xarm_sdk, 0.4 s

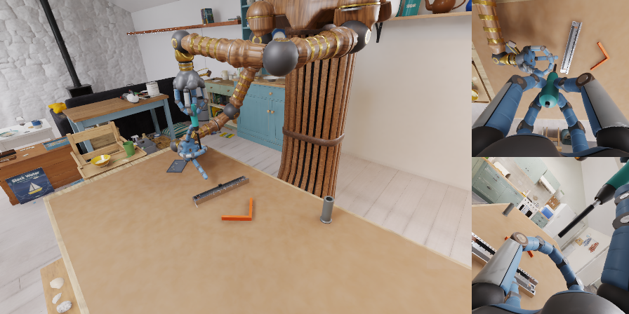R 603 -216 202, 9 98 18, 100 -9 0, 0, tips 0 -7 163, 140 0 162, 0 7 163, -138 0 165. L 604 -215 424, -3 -6 -100, -67 74 -3, 28, tips 0 23 177, 23 -1 179, 0 -25 179, -25 0 176. Base. Camera 1161 658 737, -59 -65 -49, -71 70 -7
right.set_servo_cartesian([602.9, -216.0, 201.7, -0.6, -79.8, -94.6])
right.set_gripper_position(0)
right.move_thumb(0.0, -7.3, 163.0)
right.move_index(140.0, 0.4, 161.9)
right.move_middle(0.5, 7.3, 163.1)
right.move_ring(-137.8, -0.1, 164.6)
left.set_servo_cartesian([604.0, -214.9, 423.8, -178.3, -3.7, -138.2])
left.set_gripper_position(123)
left.move_thumb(0.0, 22.9, 177.1)
left.move_index(23.3, -1.4, 178.6)
left.move_middle(-0.4, -25.0, 179.1)
left.move_ring(-25.2, -0.5, 176.3)
base.move(0.0, 0.0, 0.0)

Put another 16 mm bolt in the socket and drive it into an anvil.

right.set_servo_cartesian([602.5, -210.7, 206.2, -2.0, -78.7, -93.2])
right.move_thumb(0.0, -6.2, 162.0)
right.move_middle(0.4, 6.2, 162.2)
right.move_ring(-141.8, -0.1, 160.9)
left.set_servo_cartesian([603.9, -214.8, 424.8, -178.3, -3.6, -138.2])
left.set_gripper_position(59)
left.move_thumb(4.0, -4.1, 159.2)
left.move_index(-18.1, -1.9, 149.2)
left.move_middle(-2.2, 19.9, 146.1)
left.move_ring(16.8, -2.3, 143.3)
